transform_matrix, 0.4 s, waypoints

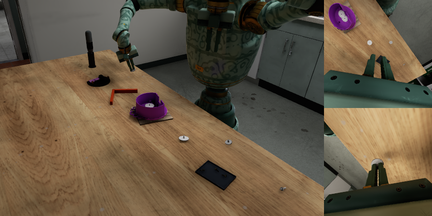R 358 -341 64, -32 -9 -94, 92 -27 -29, 5. L 392 298 368, 0 -1 -100, -57 82 -1, 16. Base. Camera 1036 912 649, -50 -70 -52, -82 57 2
right matrix: 0.230 0.919 -0.321 0.358 0.958 -0.273 -0.093 -0.341 -0.173 -0.286 -0.942 0.064; gripper: 0.005
left matrix: -0.818 -0.575 0.002 0.392 -0.575 0.818 -0.006 0.298 0.002 -0.006 -1.000 0.368; gripper: 0.016
base: 0.000 0.000 0.000

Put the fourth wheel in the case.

right matrix: 0.238 0.935 -0.262 0.385 0.961 -0.266 -0.077 -0.258 -0.142 -0.233 -0.962 0.099; gripper: 0.000
left matrix: -0.375 -0.927 0.000 0.385 -0.927 0.375 0.007 0.385 -0.007 0.002 -1.000 0.316
